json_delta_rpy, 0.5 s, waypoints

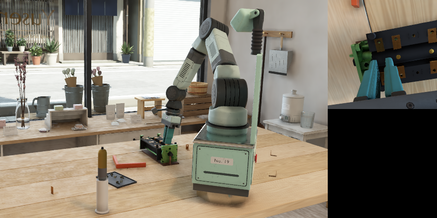R 299 -313 98, 13 11 -99, 66 -75 0, 13. Camera -153 1513 623, 25 -95 -20, -97 -26 3

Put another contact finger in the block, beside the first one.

{"arm": {"position": {"x": -0.1, "y": 0.1, "z": -14.5}, "grip": 0.12}}
